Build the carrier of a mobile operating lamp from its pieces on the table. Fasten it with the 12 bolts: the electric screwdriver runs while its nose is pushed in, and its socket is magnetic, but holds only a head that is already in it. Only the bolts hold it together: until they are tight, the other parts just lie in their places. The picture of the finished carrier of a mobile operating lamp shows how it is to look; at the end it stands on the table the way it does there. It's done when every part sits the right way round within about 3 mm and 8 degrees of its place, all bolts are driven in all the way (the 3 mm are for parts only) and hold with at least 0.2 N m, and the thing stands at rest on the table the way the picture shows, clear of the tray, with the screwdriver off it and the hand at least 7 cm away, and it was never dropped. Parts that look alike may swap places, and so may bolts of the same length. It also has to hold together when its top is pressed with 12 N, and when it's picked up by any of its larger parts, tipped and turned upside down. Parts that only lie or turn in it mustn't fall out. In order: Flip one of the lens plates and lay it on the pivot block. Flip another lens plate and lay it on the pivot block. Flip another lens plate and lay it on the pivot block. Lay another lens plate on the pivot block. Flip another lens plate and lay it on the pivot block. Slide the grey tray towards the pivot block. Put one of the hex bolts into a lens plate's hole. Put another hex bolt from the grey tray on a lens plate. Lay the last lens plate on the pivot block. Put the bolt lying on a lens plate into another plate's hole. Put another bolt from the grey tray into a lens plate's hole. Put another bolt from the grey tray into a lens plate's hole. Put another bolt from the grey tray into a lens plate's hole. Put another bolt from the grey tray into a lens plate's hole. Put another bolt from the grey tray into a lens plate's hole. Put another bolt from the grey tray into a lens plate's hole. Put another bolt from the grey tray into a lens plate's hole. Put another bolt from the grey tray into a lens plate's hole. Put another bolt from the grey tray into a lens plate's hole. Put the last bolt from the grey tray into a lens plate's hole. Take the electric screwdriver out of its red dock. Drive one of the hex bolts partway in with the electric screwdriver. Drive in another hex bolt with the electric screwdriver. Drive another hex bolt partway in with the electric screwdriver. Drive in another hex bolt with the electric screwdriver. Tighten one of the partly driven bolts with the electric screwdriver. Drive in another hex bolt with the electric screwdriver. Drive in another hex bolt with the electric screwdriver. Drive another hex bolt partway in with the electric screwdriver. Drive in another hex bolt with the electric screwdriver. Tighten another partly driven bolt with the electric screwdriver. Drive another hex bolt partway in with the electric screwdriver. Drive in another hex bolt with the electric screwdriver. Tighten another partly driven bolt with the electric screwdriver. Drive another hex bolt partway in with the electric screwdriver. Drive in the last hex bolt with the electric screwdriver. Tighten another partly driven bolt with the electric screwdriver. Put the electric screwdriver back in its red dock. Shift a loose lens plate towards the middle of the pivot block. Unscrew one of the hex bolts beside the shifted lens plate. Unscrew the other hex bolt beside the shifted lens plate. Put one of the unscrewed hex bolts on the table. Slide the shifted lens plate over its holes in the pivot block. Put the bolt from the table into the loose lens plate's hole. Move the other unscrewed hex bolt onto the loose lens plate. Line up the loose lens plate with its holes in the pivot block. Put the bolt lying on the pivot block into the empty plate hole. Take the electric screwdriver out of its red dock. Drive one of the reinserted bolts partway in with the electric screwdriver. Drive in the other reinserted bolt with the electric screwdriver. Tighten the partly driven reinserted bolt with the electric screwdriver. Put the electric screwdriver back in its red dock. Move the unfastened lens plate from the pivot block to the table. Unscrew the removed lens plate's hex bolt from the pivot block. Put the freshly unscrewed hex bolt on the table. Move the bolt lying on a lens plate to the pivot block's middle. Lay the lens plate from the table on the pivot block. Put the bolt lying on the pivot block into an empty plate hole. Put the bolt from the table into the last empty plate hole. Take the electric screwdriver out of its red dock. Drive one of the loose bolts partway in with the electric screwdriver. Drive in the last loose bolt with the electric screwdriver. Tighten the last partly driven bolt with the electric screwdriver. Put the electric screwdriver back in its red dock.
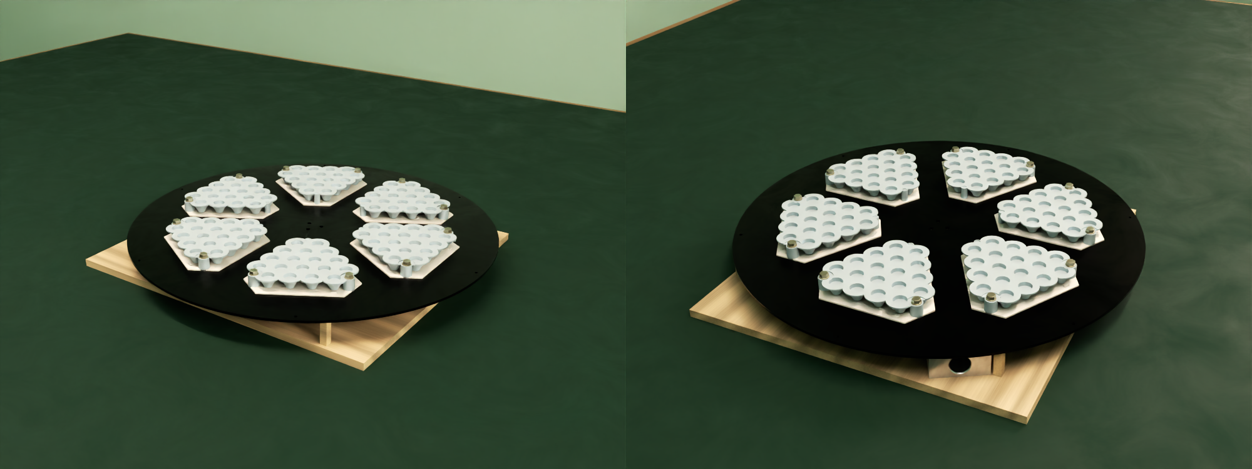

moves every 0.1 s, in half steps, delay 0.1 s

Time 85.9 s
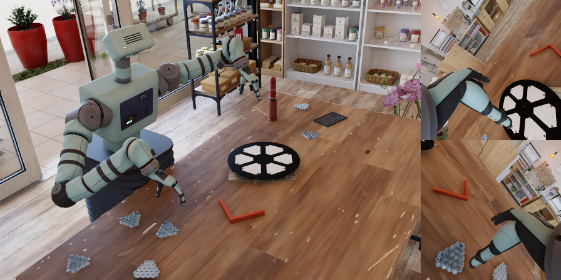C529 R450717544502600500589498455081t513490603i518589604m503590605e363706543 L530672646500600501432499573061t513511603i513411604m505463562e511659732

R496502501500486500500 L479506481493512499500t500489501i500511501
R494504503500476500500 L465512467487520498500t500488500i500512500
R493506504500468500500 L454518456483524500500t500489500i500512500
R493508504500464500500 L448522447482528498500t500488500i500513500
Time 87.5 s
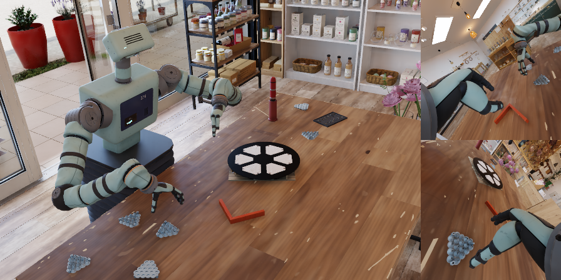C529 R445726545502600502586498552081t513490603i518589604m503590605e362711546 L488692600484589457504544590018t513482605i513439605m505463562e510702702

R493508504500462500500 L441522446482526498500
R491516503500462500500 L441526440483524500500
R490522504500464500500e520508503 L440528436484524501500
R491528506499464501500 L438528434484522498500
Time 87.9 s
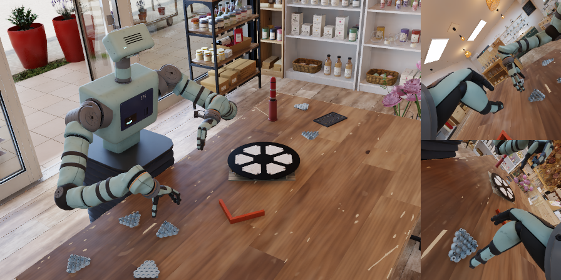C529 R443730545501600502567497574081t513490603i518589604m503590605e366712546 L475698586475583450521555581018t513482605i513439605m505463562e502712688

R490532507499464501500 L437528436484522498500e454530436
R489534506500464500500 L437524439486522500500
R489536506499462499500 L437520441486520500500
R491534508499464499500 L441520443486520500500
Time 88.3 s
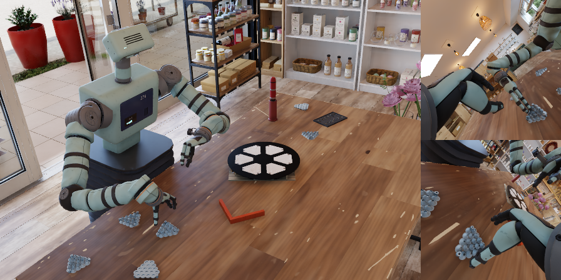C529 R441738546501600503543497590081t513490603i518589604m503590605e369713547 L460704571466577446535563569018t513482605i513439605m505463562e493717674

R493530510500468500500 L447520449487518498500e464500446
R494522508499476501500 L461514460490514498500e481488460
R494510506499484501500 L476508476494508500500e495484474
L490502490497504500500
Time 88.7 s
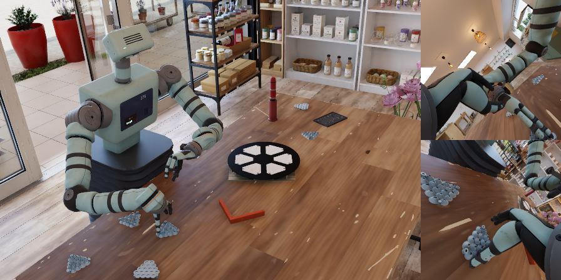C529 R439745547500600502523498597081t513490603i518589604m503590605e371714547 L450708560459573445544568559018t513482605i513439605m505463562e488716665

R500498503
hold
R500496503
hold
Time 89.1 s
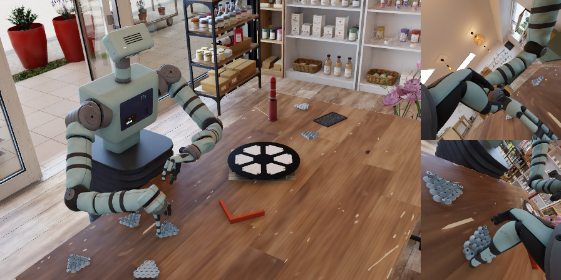C529 R439745547500600502521498598081t513490603i518589604m503590605e371714547 L449708559459573445544569558018t513482605i513439605m505463562e488715665

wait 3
Rt500502501i500498501m500498500
R497498503t500508502i500495501m500497500
R496500501t500520504i500488503m500493501
R494502500t500499500i500501500m500499500
R493504499t500495499i500503499
R493504499
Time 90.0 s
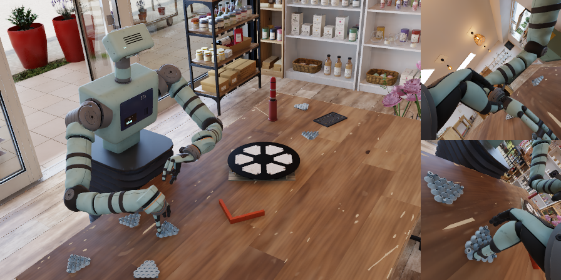C529 R438746546500600502521498598073t513499606i518584606m503585606e370714547 L449708559459573445544569558018t513482605i513439605m505463562e488715665

R494504500
R496504501
R499506501
R501508501i500504499
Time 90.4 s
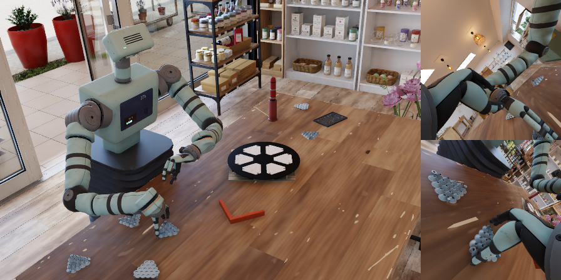C529 R437748546500600502521498598080t513492604i518583606m503587605e370715548 L449708559459573445544569558018t513482605i513439605m505463562e488715665

R501508504
R500508506
R499506504
R500506503
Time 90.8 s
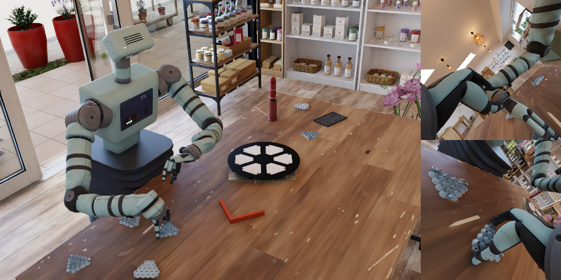C529 R437751546500600502521498598081t513492604i518587605m503587605e370716549 L449708559459573445544569558018t513482605i513439605m505463562e488715665

R500506503
R500496503
R499496501
hold
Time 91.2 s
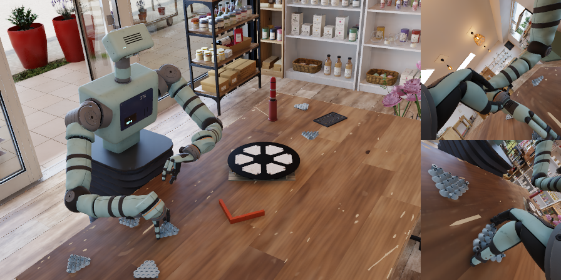C529 R438751546500600503521498598081t513492604i518587605m503587605e370716549 L449708559459573445544569558018t513482605i513439605m505463562e488715665

hold
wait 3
Rt500503500i500499500m500498500
R500498503t500509500i500493500m500492500
R500500503t500513500i500488500m500487500
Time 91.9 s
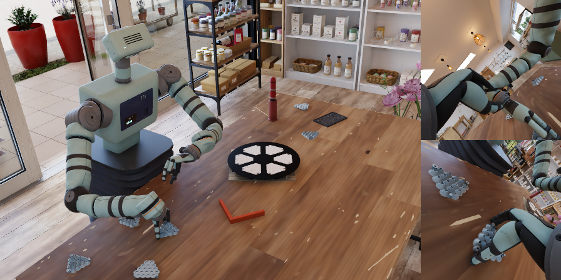C529 R438751546500600502521498598077t513495604i518584605m503586605e370716549 L449708559459573445544569558018t513482605i513439605m505463562e488715665

Rt500512500i500488500m500487500
Rt500506501i500488500m500499501
Ri500501501m501498501
Rt500506501
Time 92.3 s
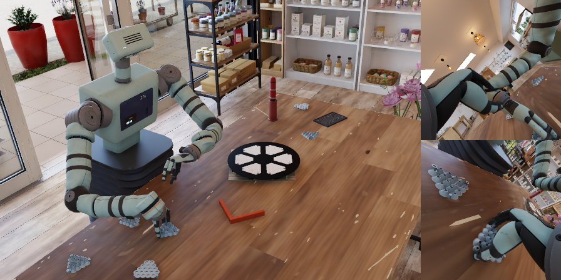C529 R438751546500600503521498598066t513500604i518574606m503582605e370716549 L449708559459573445544569558018t513482605i513439605m505463562e488715665

Ri499504500
Ri499501499
hold
hold
hold
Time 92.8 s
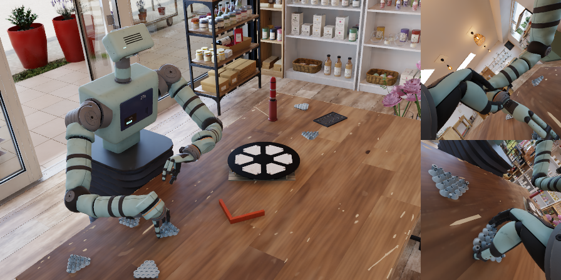C529 R438751546500600502521498598067t513500605i518576605m503583605e370716549 L449708559459573445544569558018t513482605i513439605m505463562e488715665

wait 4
R499502504500506500500
R500500503500512500500
R499502501500522500500m500497500
R499502501500530500500t502506500
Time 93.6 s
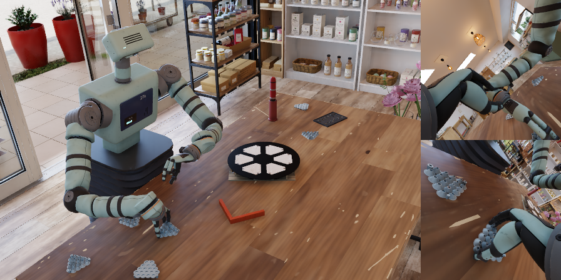C529 R438751546501600503530497595067t511501604i518577605m504583605e368718550 L449708559459573445544569558018t513482605i513439605m505463562e488715665

R499502501500534500500
R499500501500536500500t504505500
R499500504500538500500t504505501
R499500504500538500500t503504501e480522522
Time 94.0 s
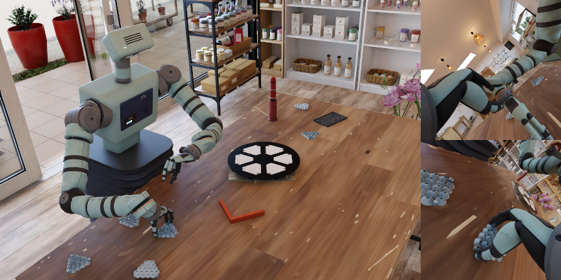C529 R437751546501600502554498584066t512501604i518577605m503584605e363720553 L449708559459573445544569558018t513482605i513439605m505463562e488715665

R500500503500538500500
R500500503500538500500
R497500503500536500500
R497500503501536499500
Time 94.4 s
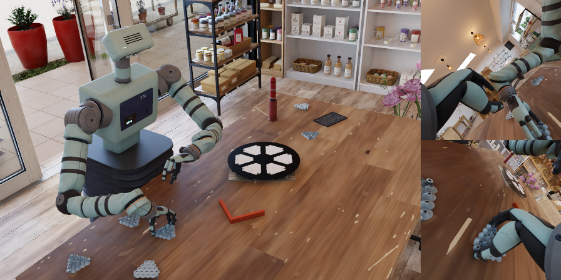C529 R437751547501600502576498565066t513501605i518577605m503584605e358724557 L449708559459573445544569558018t513482605i513439605m505463562e488715665

R499500501501538499500
R499500501500538500500m500495500e487520524
R499500501500538500500
R499500504500538500500
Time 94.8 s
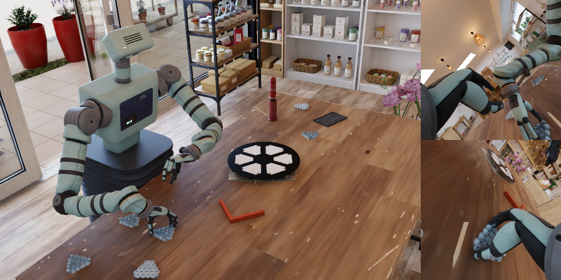C529 R437751547502600501591498542066t512501605i518577605m503583605e354727561 L449708559459573445544569558018t513482605i513439605m505463562e488715665

R499500504499536499500m501497500
R500500503500536497500
R500500503501538499500m501496500e495520527
R499500504500538500500
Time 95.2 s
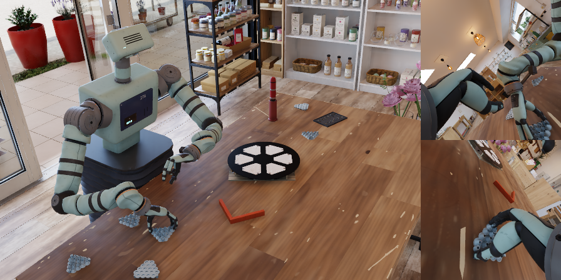C529 R438751547502600501599498515066t512501605i518577605m503583605e351730566 L449708559459573445544569558018t513482605i513439605m505463562e488715665

R499502504499538499500
R500502506499538499500m500496501
R501502504501536499500
R501502504501536499500t505505501m500497501e508522531
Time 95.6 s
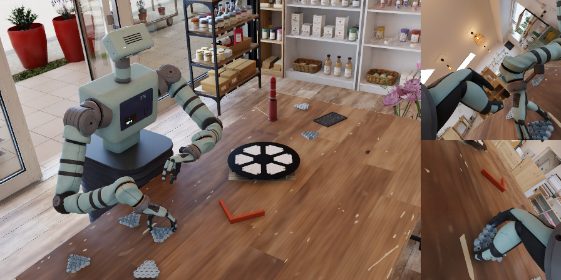C529 R438751548502600500599498487067t511501605i518577605m503583605e351733570 L449708559459573445544569558018t513482605i513439605m505463562e488715665

R499502504499538499500
R500502503499538499500i499499500
R501502504500536500500t504505500m500495500
R501500504500534500500m500496500
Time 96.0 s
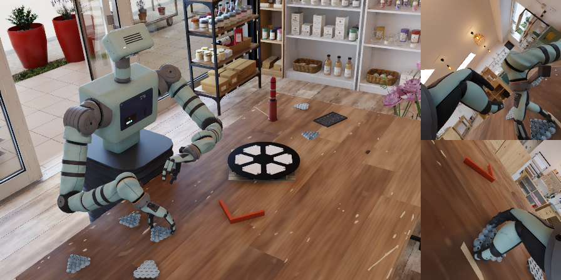C529 R438751548502600500592498461066t512501605i517576605m503583605e353737576 L449708559459573445544569558018t513482605i513439605m505463562e488715665

R500500503499526499500m500496500
R499502501499516499500t502505500
R500502503500508500500m501496500
R500500503500504500500
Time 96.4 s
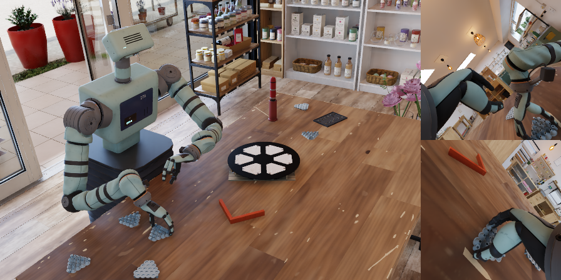C529 R439751548502600499586498449066t513501604i517576605m502583605e355739579 L449708559459573445544569558018t513482605i513439605m505463562e488715665

R500500503t501505501
Rm501497501
hold
Rm501497500
Rt501504500
Rt501503500i500501500
R500500503
R500498503t500503500
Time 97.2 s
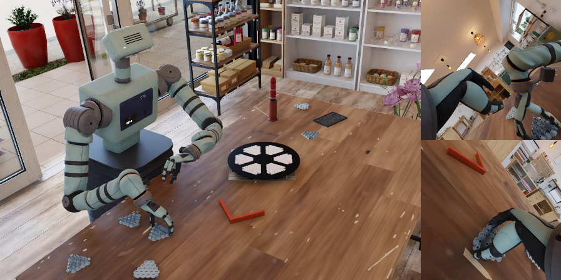C529 R439751548502600499585498448066t513501604i517576605m503583605e355739579 L449708559459573445544569558018t513482605i513439605m505463562e488715665

R500496503
R499492504
R499486504
R501480504
R503474503501500499500
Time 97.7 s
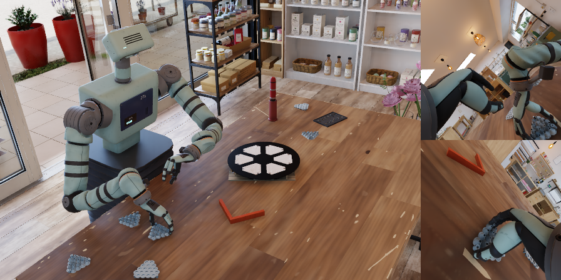C529 R439749548502600499585497448066t513501604i517576605m503583605e355739578 L449708559459573445544569558018t513482605i513439605m505463562e488715665

R501472499503500497500
R500474500506500494500
R497474500511500492500t499502500 L499498501
R496474499514500489500 L497500500
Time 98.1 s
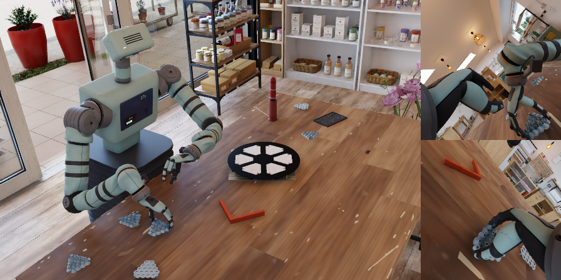C529 R439744548507600505585497448066t513501604i518576605m503583605e356738576 L449708559459573445544569558018t513482605i513439605m505463562e488715665

R496476499516500487500 L494502500
R497476500517500486500e501500499 L493504499
R499474501517500486500 L493504496
R500474500517500486500 L494506494
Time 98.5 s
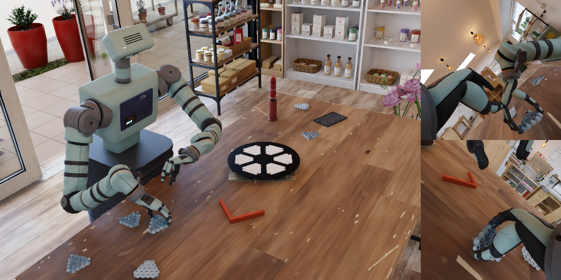C529 R438739548517597517585495447066t513501604i518576605m503583605e355737575 L448710558459573445544569558018t513482605i513439605m505463562e486716664

R500476500517500486500 L493506496
R497476500517500486500 L492506494
R497474500519500487500 L492506494
R499474501517500489500 L492504497
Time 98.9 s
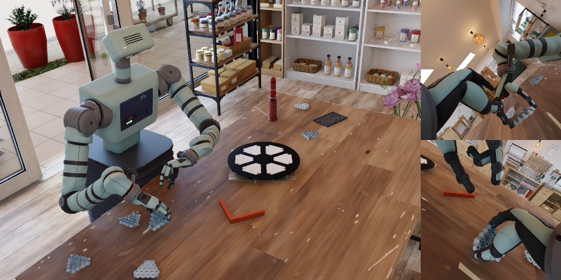C529 R438733547526592531584494447066t513501604i518576605m503583605e354736573 L446712556459573445544569558018t513482605i513439605m505463562e484716662

R499474501517500486500 L492504497
R499474499517500486500e504502501 L492504497
R497474497517500486500 L494500497
R499474499517500486500
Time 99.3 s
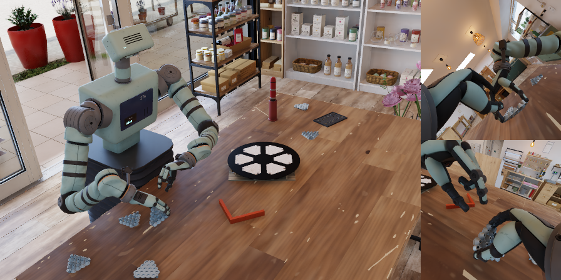C529 R438728547535583542584492446066t512501604i518576605m503583605e354736573 L445713554459573445544569558018t513482605i513439605m505463562e483717661

R499474501517500486500
R497476503516500487500
R497480503516500487500 L499498504
R499484501513500490500
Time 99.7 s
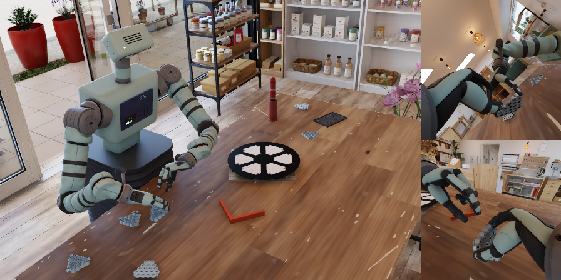C529 R438723547543573553583491445066t512501604i518576605m503583605e353735573 L445713554459573445544569558018t513482605i513439605m505463562e483717661

R499488501510500493500
L500496503
hold
hold
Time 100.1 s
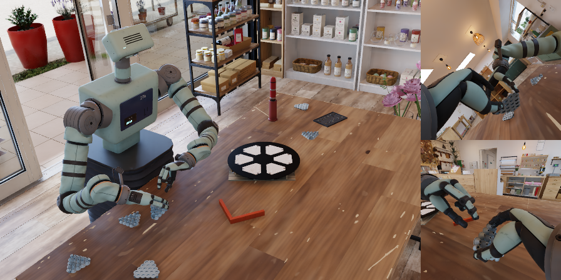C529 R438721547545569556583491444066t512501604i518576605m503583605e353736573 L445713554459573445544569558018t513482605i513439605m505463562e483717661

hold
hold
R500496503
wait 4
L500498500503502500500
L499502496504502499500
L497506489507502496500
L495508483509502494500
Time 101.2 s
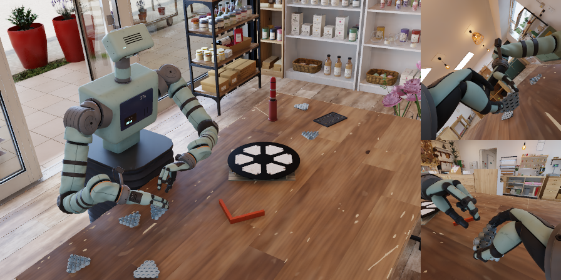C529 R438721547545569556583491444066t512501604i518576605m503583605e353736573 L445714553459574447545567559018t513482605i513439605m505463562e483715659

L495512483507502496500
L493514487
L492516491501500499500
L490516493
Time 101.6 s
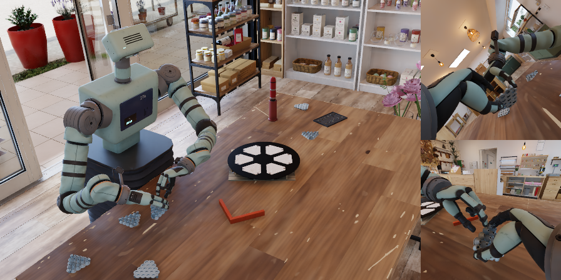C529 R438722547545569556583491444066t512501604i518576605m503583605e353736573 L443718549460578451548563561018t513482605i513439605m505463562e480713655

L490514493
L493510493
L497506497
hold
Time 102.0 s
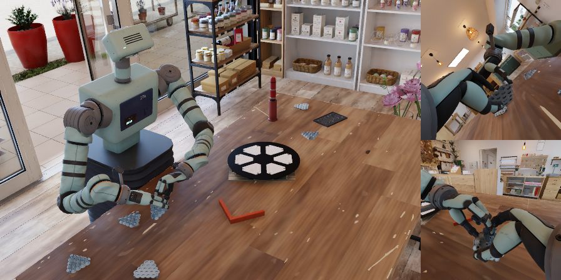C529 R438722547545569556583491444066t512501604i518576605m503583605e353736573 L442722547460578452548563561018t513482605i513439605m505463562e477714654

hold
Lt500496500i500503500
Lt500494500i500506500
L499496501t500494500
Rt501502500 Lt500495500i500506500
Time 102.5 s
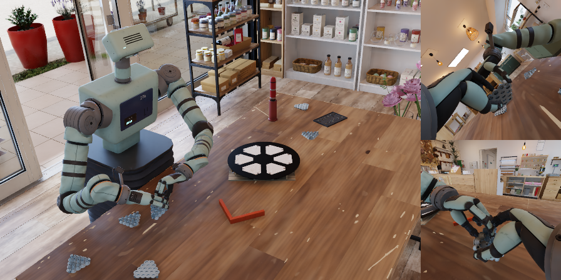C529 R438721547545569556583491444066t512501604i518576605m503583605e353736573 L442722547460578452548563561013t513478605i513443606m505463562e477714654

Lt500496500i500506500
Lt500496500i501506500
Lt500495500i501506500
Lt500495500i501506500
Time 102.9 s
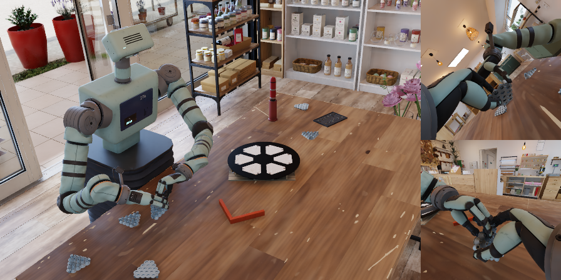C529 R438722547545569556583491444066t513501604i518576605m503583605e353736573 L441722547460578452548563561004t513473605i513450606m505463562e477714654

Lt500495500i501506500
Rt499502500 Lt500495500i500501500
Lt500495500i500500499
Lt500498499i501506498
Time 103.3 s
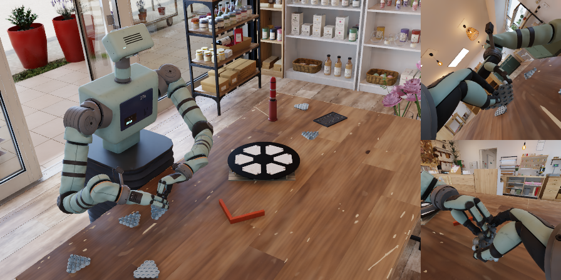C529 R438722547545569556583491444065t513501604i518576605m503583605e353736573 L442722547460578452548563561000t513469605i514452606m505463562e477714654

Lt500496498i501510497m500500498
Lt500496498i501509498m500500497
hold
Rt501502501 Lm500500497
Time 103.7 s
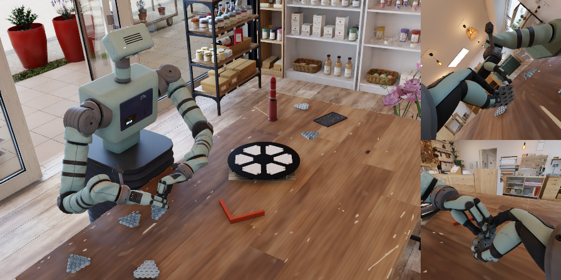C529 R438721547545569556582491444064t512502604i518576605m503582605e353736573 L442722547460578452548563561000t513469605i514456605m505463560e477714654

Lm500500497
hold
hold
hold
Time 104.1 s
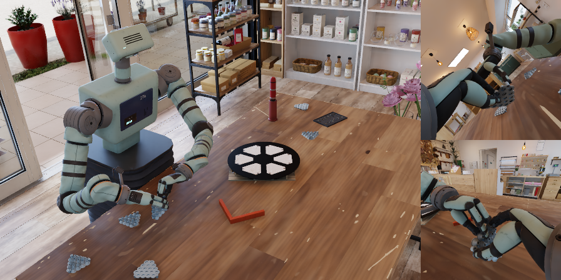C529 R438721547545569556583491444063t512503605i518576605m503582605e353735573 L442722547460578452548563561000t513469605i514457605m506463557e477714654

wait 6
Ri500501500
R500494503t500497500i500504500m500501500
Rt500491500i500507501m500505501
Rt500487498i500511499m500508500
Ri500509498
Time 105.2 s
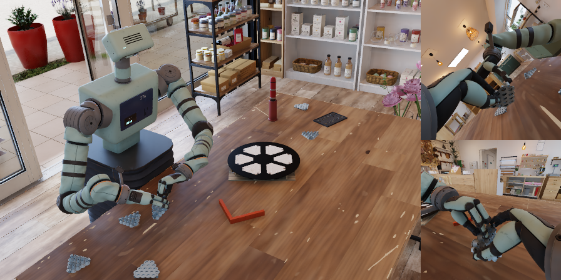C529 R438721547545569556583491444077t512496605i518585606m503586605e353735573 L441722547460578452548563561000t513469605i514457605m506463557e477714654

hold
R499494501i500503499
R496490499
R494486494e506498494
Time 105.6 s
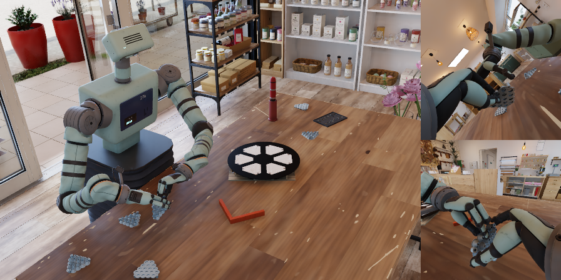C529 R438720546545569556583491444081t512490603i518587605m503590605e353735572 L442722547460578452548563561000t513469605i514457605m506463557e477714654

R489480489
R483476486
R483478489
R487482493
